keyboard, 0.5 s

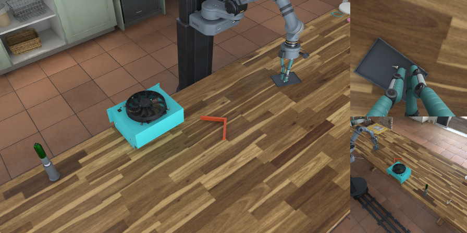R 572 1168 1393, 1 98 -18, 6 -18 -98, 15. Base. Camera 1205, -3 72 69, 100 4 0

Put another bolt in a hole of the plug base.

> d2 f13 s6
